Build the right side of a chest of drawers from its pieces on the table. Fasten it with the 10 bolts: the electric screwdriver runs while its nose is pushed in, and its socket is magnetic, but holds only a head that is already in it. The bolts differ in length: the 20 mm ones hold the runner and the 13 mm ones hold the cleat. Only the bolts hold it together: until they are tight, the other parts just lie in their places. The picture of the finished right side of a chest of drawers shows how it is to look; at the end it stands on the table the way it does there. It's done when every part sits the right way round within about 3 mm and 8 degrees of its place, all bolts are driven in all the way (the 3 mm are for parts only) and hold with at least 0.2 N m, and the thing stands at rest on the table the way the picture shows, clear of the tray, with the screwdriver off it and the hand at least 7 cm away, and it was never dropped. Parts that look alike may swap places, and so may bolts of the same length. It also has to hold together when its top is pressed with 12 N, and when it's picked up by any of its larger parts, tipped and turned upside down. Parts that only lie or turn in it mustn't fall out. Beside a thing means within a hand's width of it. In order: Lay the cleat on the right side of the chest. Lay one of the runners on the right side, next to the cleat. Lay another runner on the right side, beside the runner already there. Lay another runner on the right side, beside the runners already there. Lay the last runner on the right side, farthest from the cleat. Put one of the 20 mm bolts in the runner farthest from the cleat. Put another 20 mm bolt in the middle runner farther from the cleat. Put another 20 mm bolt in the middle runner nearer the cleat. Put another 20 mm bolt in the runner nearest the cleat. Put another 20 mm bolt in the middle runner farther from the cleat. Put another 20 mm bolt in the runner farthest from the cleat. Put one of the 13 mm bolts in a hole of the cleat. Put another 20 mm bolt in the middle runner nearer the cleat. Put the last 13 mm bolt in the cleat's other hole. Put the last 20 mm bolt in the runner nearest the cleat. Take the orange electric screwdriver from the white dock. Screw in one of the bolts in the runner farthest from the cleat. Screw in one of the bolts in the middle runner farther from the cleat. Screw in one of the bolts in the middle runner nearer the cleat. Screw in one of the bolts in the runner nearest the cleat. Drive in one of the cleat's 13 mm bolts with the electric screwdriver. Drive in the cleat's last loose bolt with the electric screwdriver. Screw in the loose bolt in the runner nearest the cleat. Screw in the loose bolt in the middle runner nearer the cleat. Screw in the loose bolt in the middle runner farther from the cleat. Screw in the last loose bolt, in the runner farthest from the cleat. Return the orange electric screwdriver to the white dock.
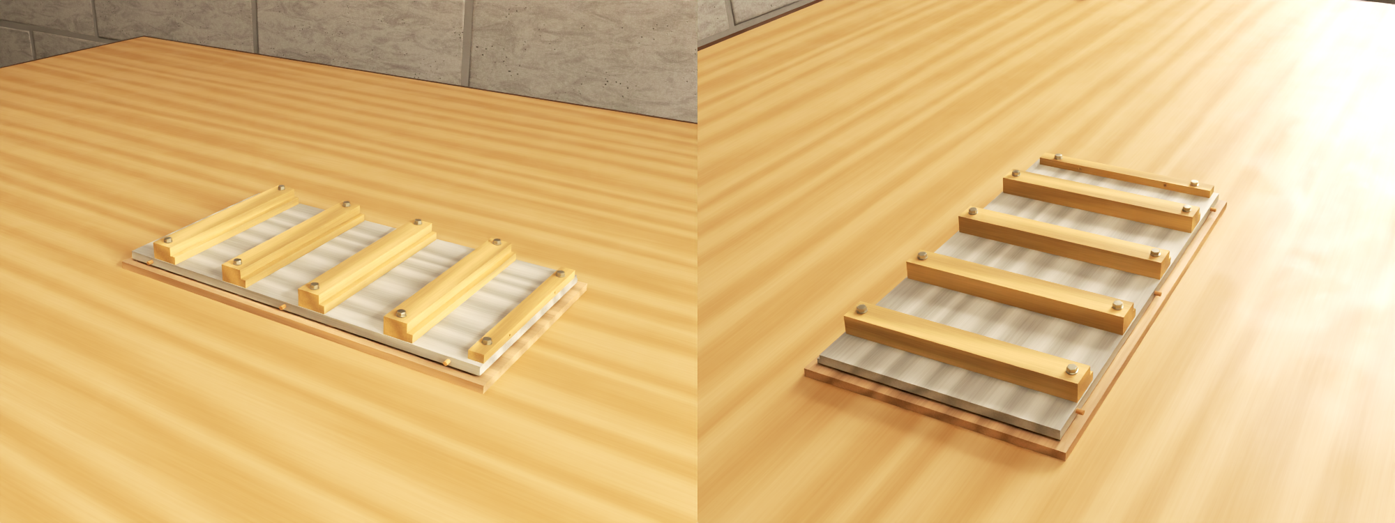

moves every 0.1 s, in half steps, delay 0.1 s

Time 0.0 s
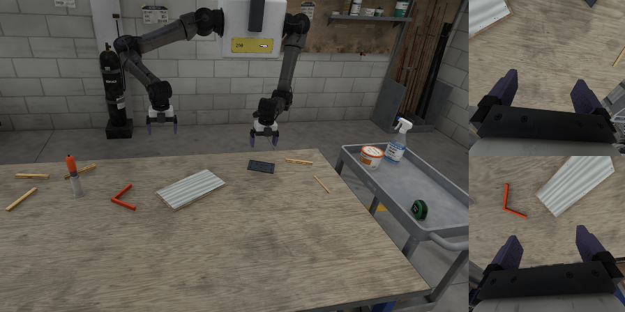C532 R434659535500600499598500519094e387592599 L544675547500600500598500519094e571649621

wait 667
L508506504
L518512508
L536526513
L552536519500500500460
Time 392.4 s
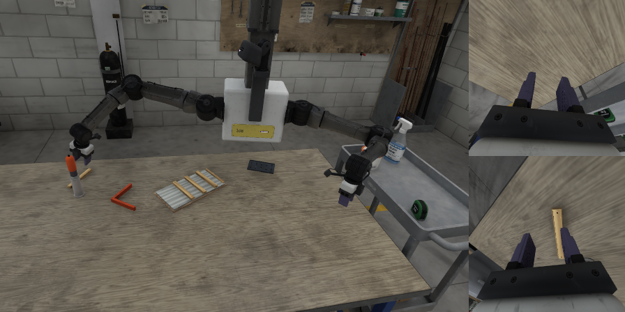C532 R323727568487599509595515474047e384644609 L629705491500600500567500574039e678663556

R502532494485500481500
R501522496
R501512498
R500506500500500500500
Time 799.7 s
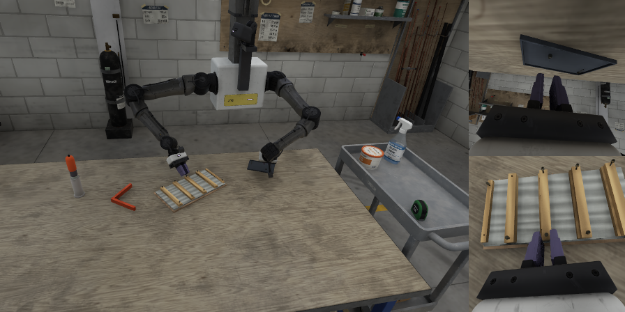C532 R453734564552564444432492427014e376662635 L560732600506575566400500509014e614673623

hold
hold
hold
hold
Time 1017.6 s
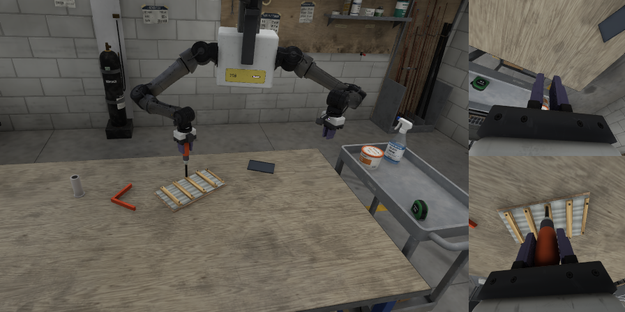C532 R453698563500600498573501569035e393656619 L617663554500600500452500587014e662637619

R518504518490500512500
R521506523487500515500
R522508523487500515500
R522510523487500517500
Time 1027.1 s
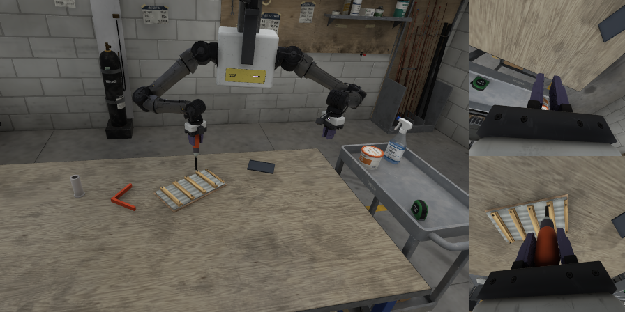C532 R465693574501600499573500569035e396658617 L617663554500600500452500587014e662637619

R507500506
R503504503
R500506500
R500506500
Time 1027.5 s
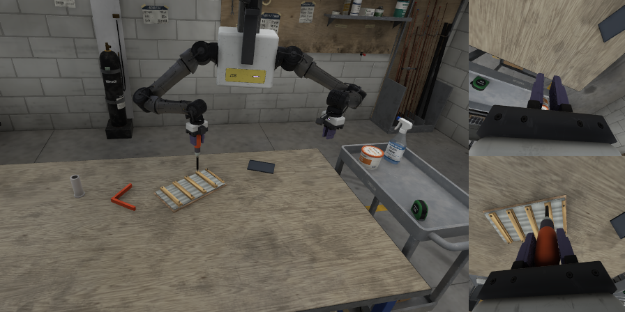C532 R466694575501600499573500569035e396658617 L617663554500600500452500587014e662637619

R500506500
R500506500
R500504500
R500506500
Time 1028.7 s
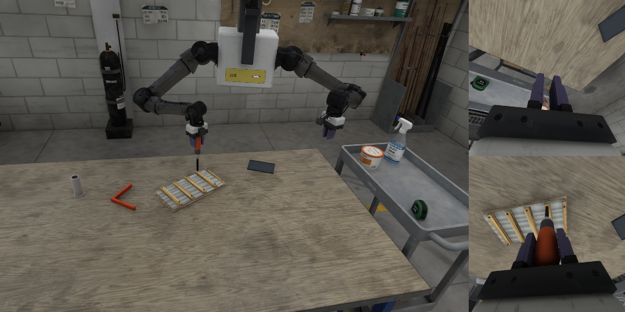C532 R466696575501600499573500569035e396659618 L617663554500600500452500587014e662637619

R499508504
R499508504
R499508504
R499510504
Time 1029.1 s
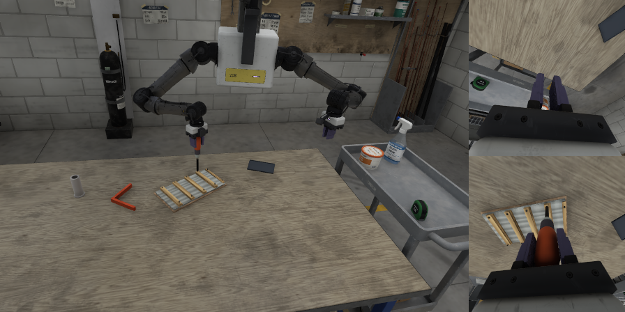C532 R466696575501600499573500569035e396659618 L617663554500600500452500587014e662637619

hold
hold
hold
hold
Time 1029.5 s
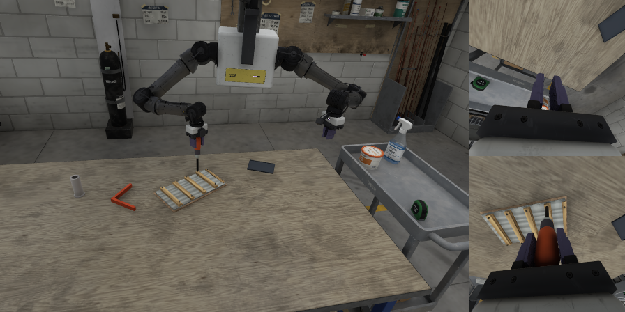C532 R466697575501600499573500569035e396659618 L617663554500600500452500587014e662637619

hold
hold
hold
hold
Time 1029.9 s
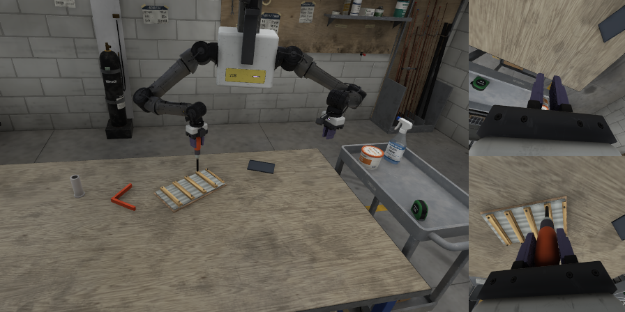C532 R466697575501600499573500569035e396659618 L617663554500600500452500587014e662637619

hold
R499508504
hold
R499510504
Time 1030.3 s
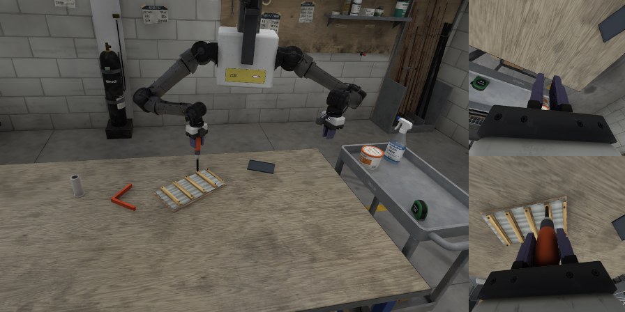C532 R466697575501600499573500569035e396659619 L617663554500600500452500587014e662637619

hold
hold
hold
R499508502
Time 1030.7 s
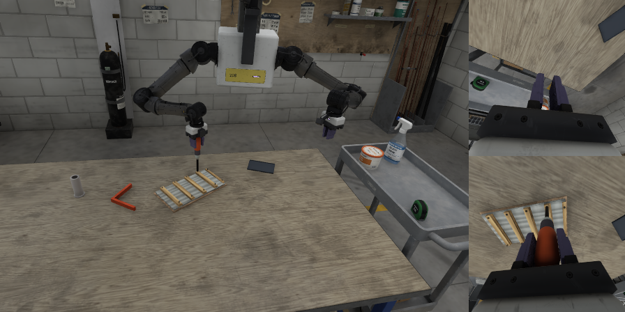C532 R466697575501600499573500569035e396659619 L617663554500600500452500587014e662637619

R499510502
hold
R499508504
hold
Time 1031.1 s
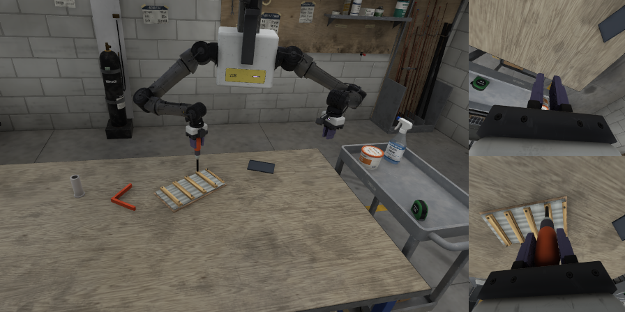C532 R466697575501600499573500569035e396659618 L617663554500600500452500587014e662637619

R499508504
R499510504
hold
hold
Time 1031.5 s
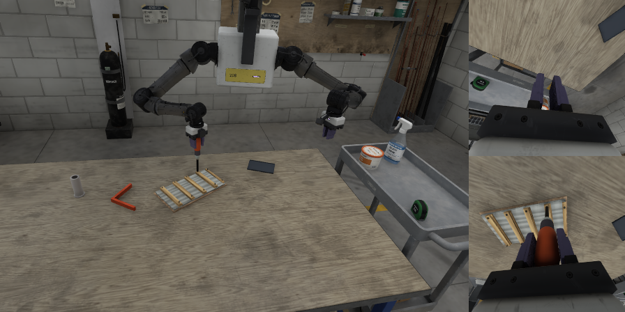C532 R466698575501600499573500569035e396659619 L617663554500600500452500587014e662637619

hold
hold
hold
R499510504
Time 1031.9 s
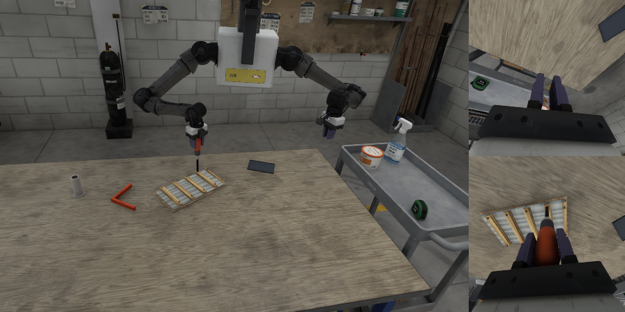C532 R466698575501600499573500569035e396659619 L617663554500600500452500587014e662637619

hold
hold
hold
hold
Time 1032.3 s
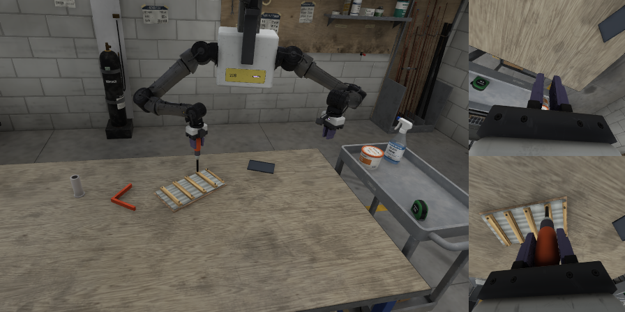C532 R466698575501600499573500569035e396659619 L617663554500600500452500587014e662637619

hold
R499510504
hold
hold
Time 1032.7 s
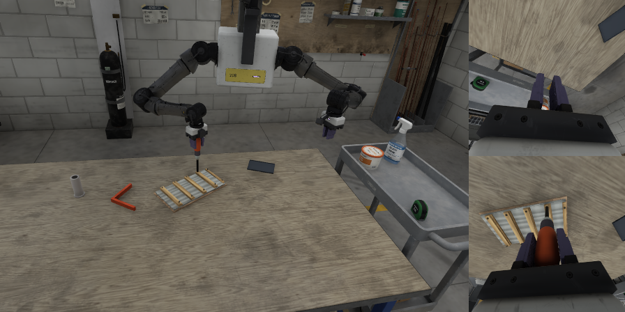C532 R466698575501600499573500569035e396659619 L617663554500600500452500587014e662637619

hold
hold
hold
hold
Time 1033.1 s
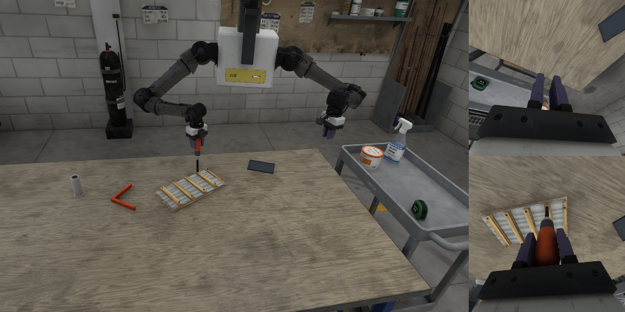C532 R466698575501600499573500569035e396659619 L617663554500600500452500587014e662637619

hold
hold
R499510504
hold
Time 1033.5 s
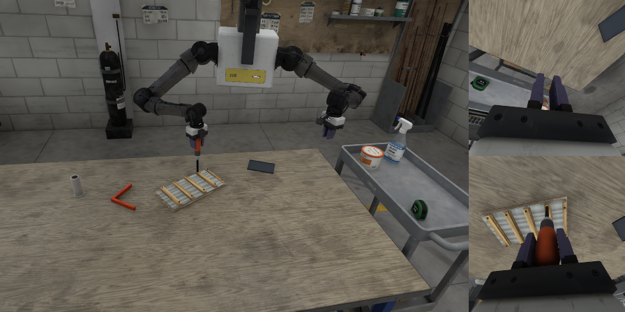C532 R466698575501600499573500569035e396659619 L617663554500600500452500587014e662637619

R499508504
hold
hold
R499510504
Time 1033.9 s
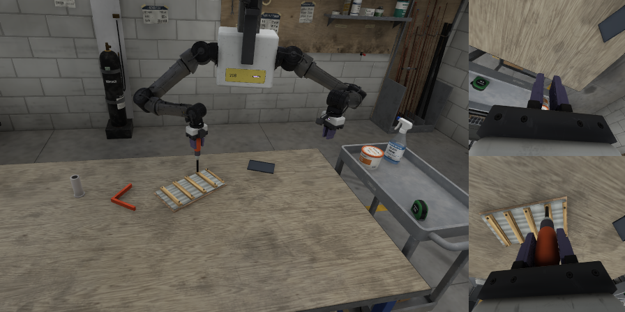C532 R466698575501600499573500569035e396659619 L617663554500600500452500587014e662637619

hold
R499508504
hold
hold
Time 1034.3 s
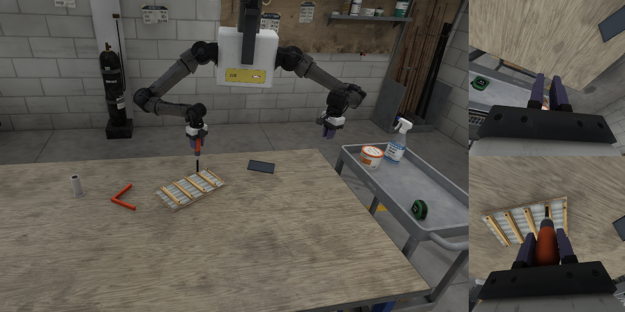C532 R466698575501600499573500569035e396660619 L617663554500600500452500587014e662637619

R499510504
hold
hold
hold
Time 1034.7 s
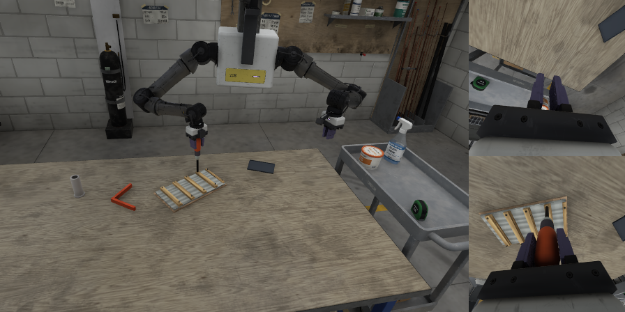C532 R466698575501600499573500569035e396659619 L617663554500600500452500587014e662637619

hold
hold
hold
hold
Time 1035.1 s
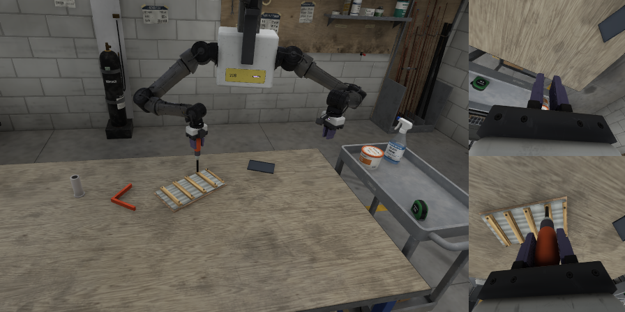C532 R466698575501600499573500569035e396660619 L617663554500600500452500587014e662637619

hold
hold
hold
R501508504501500502500
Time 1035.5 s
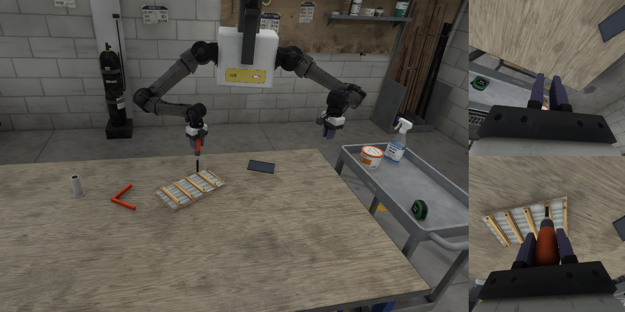C532 R466698575501600499573500569035e396660619 L617663554500600500452500587014e662637619

R504506507499500504500
R511504513495500509500
R517504520490500512500
R521506523487502515500
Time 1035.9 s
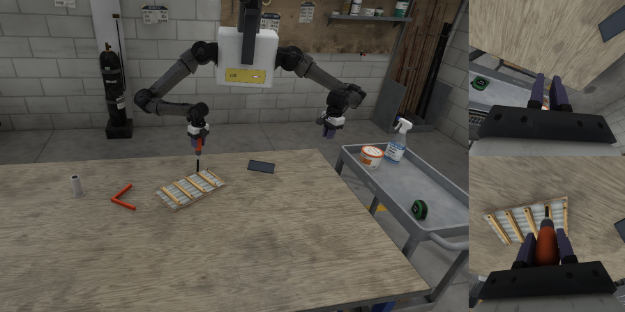C532 R468698577496600493572508569035e398661618 L617663554500600500452500587014e662637619

R522508523487502517500
R522510523487500517500
R522510525487500517500
R521510523487500515500
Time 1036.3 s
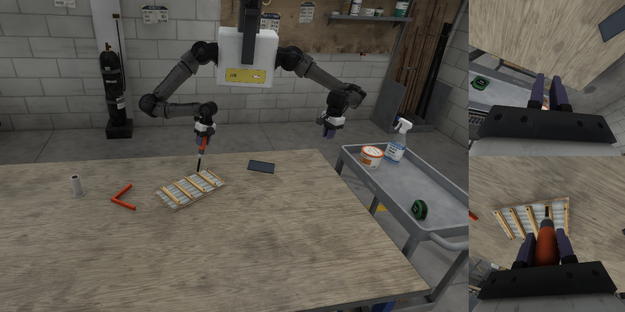C532 R473699582483597481571525566035e404667616 L617663554500600500452500587014e662637619

R521508521489500516500
R518500516493500510500e520498466
R509492511496500505500e502470449
R501482502502500501500e494466457
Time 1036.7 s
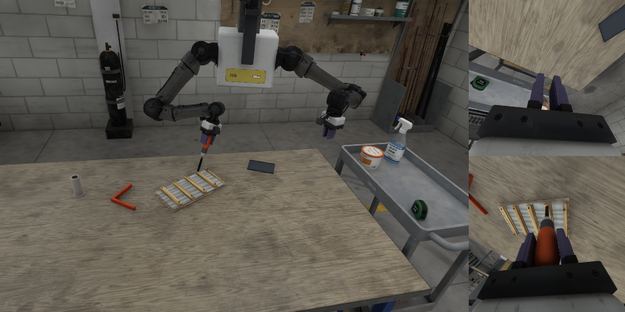C532 R477699586475593475568536564035e408667610 L617663554500600500452500587014e662637619

R501480498506500495500e491472472
R502484494512502489500e483468480
R501488490515502484500e476460483
R498490487518500480500e470458487
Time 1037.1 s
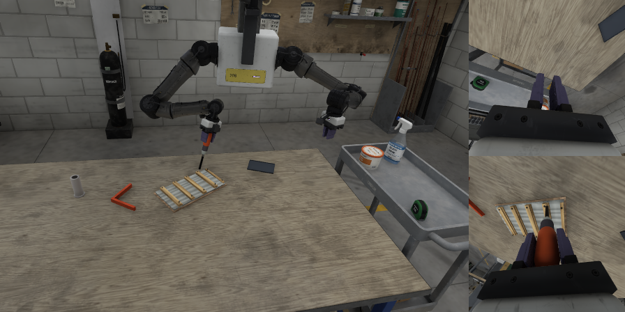C532 R477695585482597482571526566035e405660605 L617663554500600500452500587014e662637619

R498492487518500480500
R499494487518500480500
R499496487516500482500
R497500489513500485500
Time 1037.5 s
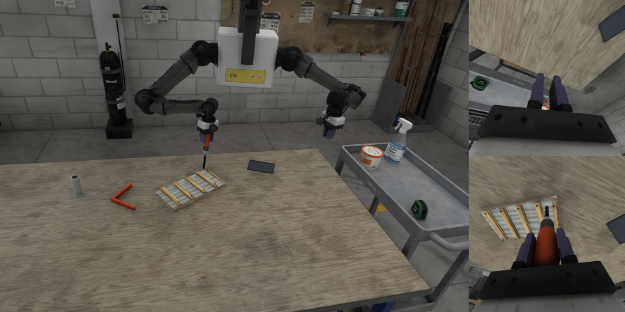C532 R477695582496600495573506568035e400655606 L617663554500600500452500587014e662637619

R498500493509500490500
R499498498506500495500
R501498498
hold
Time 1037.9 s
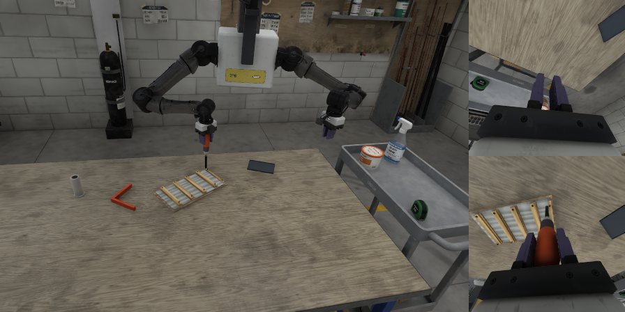C532 R477695581501600500573499568035e399654607 L617663554500600500452500587014e662637619

hold
R500498500
hold
hold
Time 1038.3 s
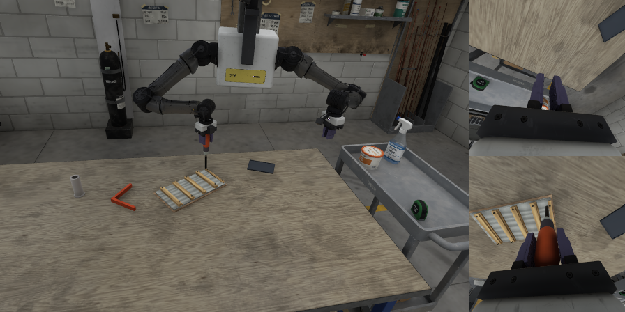C532 R477695581501600500573500568035e399654606 L617663554500600500452500587014e662637619

hold
hold
hold
hold
